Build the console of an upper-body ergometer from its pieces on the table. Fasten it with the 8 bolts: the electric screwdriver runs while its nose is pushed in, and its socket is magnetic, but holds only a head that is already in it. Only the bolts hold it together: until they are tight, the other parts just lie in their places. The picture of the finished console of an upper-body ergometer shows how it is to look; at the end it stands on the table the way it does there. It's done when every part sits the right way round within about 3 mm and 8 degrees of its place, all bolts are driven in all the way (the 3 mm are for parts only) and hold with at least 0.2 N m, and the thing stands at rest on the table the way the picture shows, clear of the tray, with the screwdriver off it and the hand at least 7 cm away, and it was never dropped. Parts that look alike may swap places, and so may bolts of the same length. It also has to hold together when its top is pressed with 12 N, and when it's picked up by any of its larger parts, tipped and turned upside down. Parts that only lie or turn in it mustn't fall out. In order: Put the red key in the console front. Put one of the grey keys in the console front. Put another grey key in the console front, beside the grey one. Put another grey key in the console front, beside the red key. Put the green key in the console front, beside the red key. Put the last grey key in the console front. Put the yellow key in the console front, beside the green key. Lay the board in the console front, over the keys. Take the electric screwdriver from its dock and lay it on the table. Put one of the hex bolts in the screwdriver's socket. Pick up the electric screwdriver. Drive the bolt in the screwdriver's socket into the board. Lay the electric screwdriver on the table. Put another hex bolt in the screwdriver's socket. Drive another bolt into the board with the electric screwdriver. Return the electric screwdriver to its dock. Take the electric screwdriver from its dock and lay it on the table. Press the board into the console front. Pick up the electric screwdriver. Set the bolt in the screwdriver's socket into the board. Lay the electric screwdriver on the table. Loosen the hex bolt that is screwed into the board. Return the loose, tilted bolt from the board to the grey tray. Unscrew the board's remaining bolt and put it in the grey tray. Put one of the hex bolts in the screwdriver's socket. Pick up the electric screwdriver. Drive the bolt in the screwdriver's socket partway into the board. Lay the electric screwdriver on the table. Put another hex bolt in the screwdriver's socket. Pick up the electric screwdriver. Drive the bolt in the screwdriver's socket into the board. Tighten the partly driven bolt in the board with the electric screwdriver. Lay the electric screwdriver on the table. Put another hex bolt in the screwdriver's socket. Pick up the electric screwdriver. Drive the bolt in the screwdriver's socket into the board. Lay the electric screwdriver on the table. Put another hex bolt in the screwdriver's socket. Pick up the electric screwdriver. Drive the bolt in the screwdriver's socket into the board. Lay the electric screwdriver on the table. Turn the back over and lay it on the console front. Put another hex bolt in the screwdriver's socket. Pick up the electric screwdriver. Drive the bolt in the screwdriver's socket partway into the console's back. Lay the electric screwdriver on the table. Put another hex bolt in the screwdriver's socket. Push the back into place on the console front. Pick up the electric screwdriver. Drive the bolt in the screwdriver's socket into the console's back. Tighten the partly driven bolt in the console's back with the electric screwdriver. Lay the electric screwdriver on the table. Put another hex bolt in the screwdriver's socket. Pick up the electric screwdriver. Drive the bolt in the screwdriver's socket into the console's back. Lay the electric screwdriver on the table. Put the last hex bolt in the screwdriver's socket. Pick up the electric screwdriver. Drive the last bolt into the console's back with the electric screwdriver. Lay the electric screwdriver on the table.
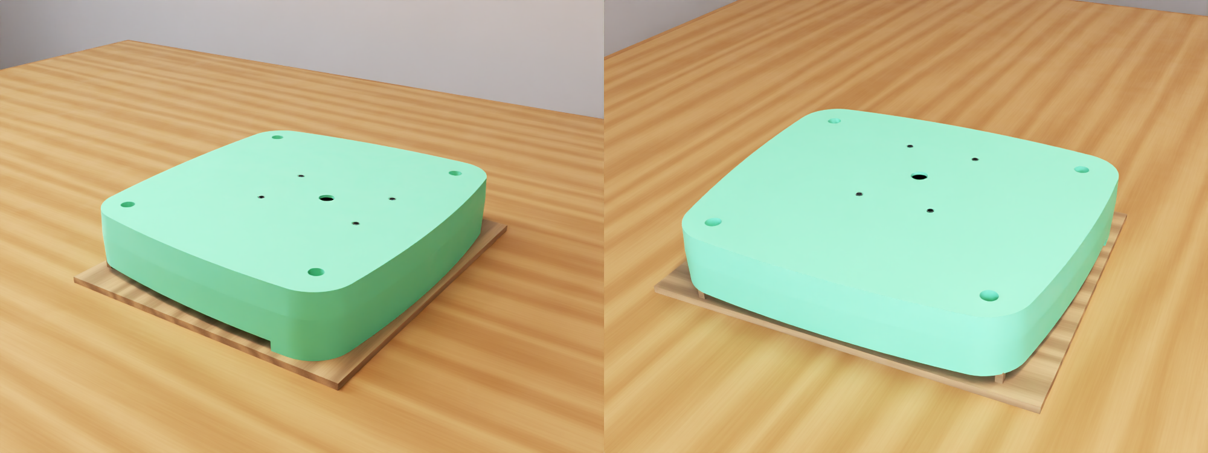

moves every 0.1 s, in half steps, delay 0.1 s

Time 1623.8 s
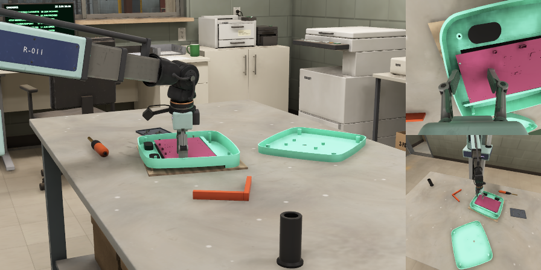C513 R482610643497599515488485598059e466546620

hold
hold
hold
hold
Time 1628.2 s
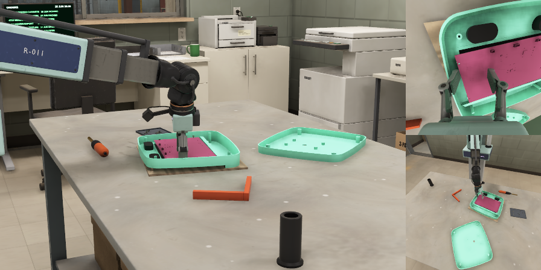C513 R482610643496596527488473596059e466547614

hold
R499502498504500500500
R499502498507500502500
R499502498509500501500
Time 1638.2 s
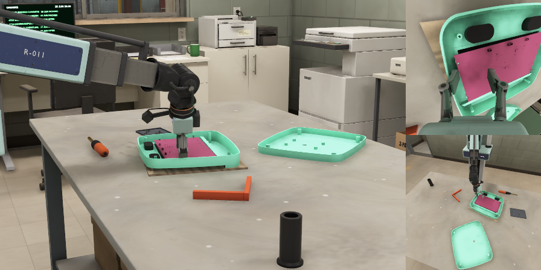C513 R482609643496592539488461591060e466547608

hold
hold
hold
hold
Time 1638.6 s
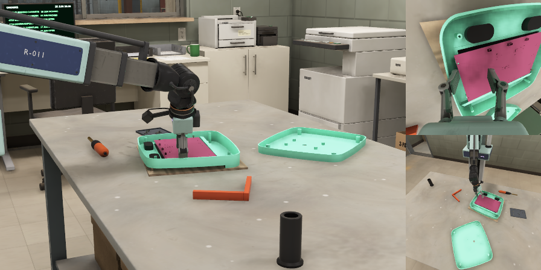C513 R482609643496592539488461591060e466547608

hold
hold
hold
hold
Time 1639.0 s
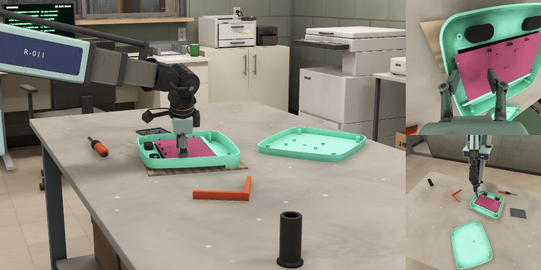C513 R482609643496592539488461591060e466547608

hold
hold
hold
hold
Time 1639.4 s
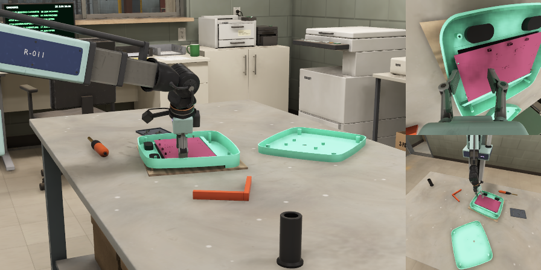C513 R482609643496592539488461591060e466547608

hold
hold
hold
hold
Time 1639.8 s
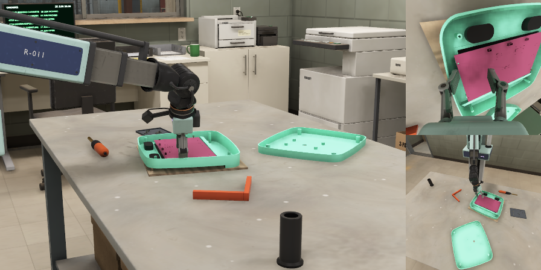C513 R482609643496592539488461591060e466547608

hold
hold
hold
hold
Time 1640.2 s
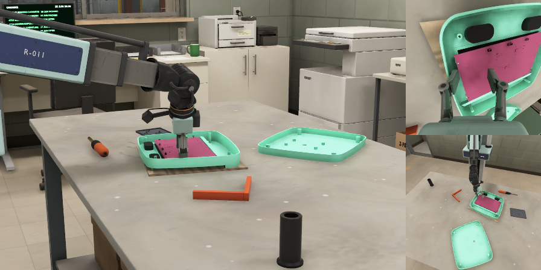C513 R482609643496592539488461591060e466547608

hold
hold
hold
hold
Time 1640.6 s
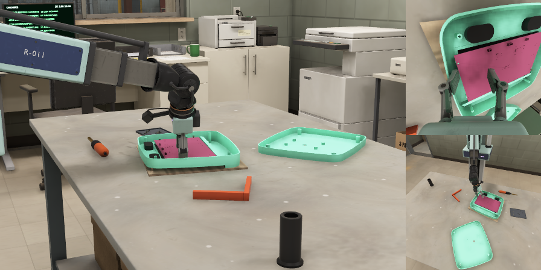C513 R482609643496592539488461591060e466547608

hold
hold
hold
hold
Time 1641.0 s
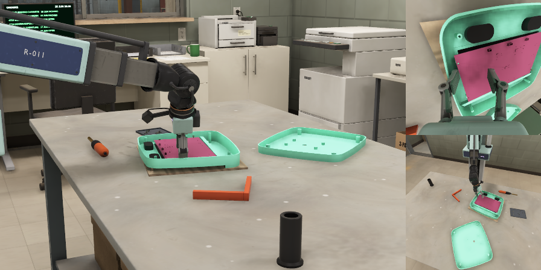C513 R482609643496592539488461591060e466547608

hold
hold
hold
hold
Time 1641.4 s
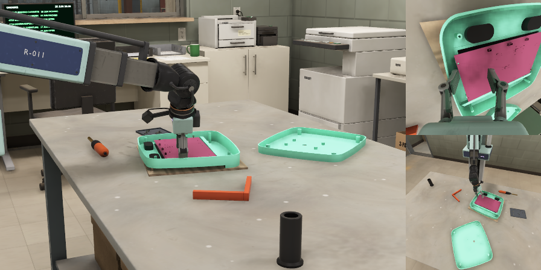C513 R482609643496592539488461591060e466547608

hold
hold
hold
hold
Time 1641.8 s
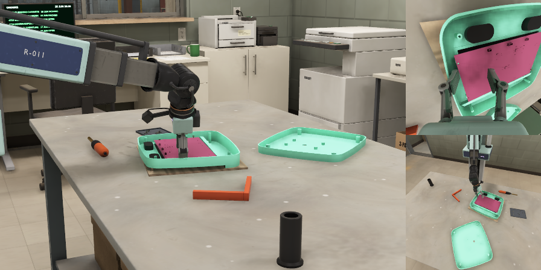C513 R482609643496592539488461591060e466547608

hold
hold
hold
hold
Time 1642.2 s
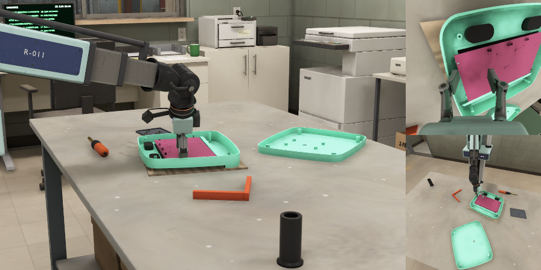C513 R482609643496592539488461591060e466547608

hold
hold
hold
hold
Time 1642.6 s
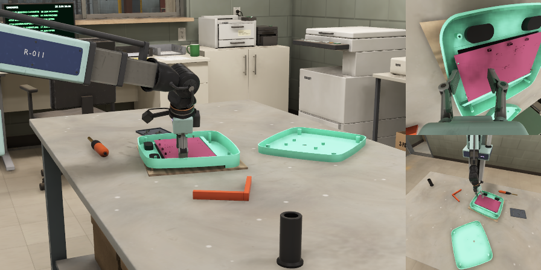C513 R482609643496592539488461591060e466547608

hold
hold
hold
hold
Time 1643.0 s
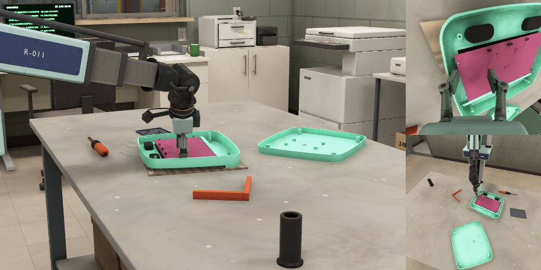C513 R482609643496592539488461591060e466547608

hold
hold
hold
hold
